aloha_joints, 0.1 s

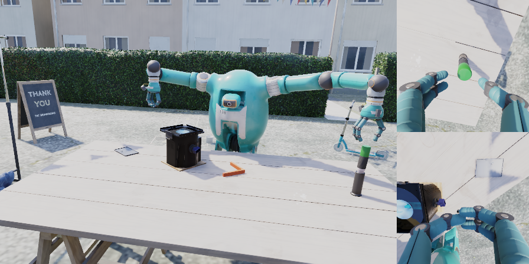R joints 63 89 -40 107 100 -100 147, 393 -390 299, 0 0 -100, -35 -94 0, 0, tips 0 -4 128, 12 3 129, -12 4 130. L joints 84 88 -87 37 109 -91 -97, 395 710 273, 0 0 -100, -44 90 0, 55, tips 0 37 145, 12 -35 146, -12 -35 146. Torso joints 488. Base. Camera 1754 517 587, -88 -40 -26, -42 91 3
[1.458, 1.538, -1.524, 0.647, 1.909, -1.582, -1.695, 0.44, 0.000, 0.037, 0.145, 0.012, -0.035, 0.146, -0.012, -0.035, 0.146, 1.096, 1.560, -0.695, 1.874, 1.750, -1.753, 2.559, 0.00, 0.000, -0.004, 0.128, 0.012, 0.003, 0.129, -0.012, 0.004, 0.130, 0.488, 0.000, 0.000, 0.000]

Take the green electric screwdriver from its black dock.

[1.436, 1.537, -1.520, 0.647, 1.918, -1.567, -1.699, 0.44, 0.000, 0.037, 0.145, 0.012, -0.035, 0.146, -0.012, -0.035, 0.146, 1.097, 1.559, -0.695, 1.874, 1.749, -1.753, 2.560, 0.00, 0.000, -0.002, 0.126, 0.012, 0.001, 0.128, -0.012, 0.001, 0.129, 0.488, 0.000, 0.000, 0.000]
